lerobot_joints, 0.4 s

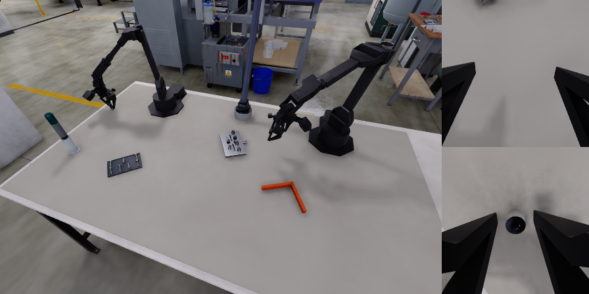R joints -67 7 123 0 50 128, 186 -768 23, 0 0 -100, 26 97 0, 30. L joints 50 -10 125 14 51 -47, 238 192 113, 1 -31 -95, -100 0 0, 66. Camera 967 231 738, -66 -25 -71, -34 94 -2
{"right_j1.pos": -67.0, "right_j2.pos": 6.6, "right_j3.pos": 123.4, "right_j4.pos": -0.3, "right_j5.pos": 50.0, "right_j6.pos": 127.9, "right_grip.pos": 46, "left_j1.pos": 50.5, "left_j2.pos": -10.1, "left_j3.pos": 125.3, "left_j4.pos": 14.5, "left_j5.pos": 51.2, "left_j6.pos": -47.1, "left_grip.pos": 100}

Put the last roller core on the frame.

{"right_j1.pos": -67.0, "right_j2.pos": 7.0, "right_j3.pos": 123.7, "right_j4.pos": -0.3, "right_j5.pos": 49.3, "right_j6.pos": 127.9, "right_grip.pos": 46, "left_j1.pos": 50.5, "left_j2.pos": -10.1, "left_j3.pos": 125.3, "left_j4.pos": 14.5, "left_j5.pos": 51.2, "left_j6.pos": -47.1, "left_grip.pos": 100}
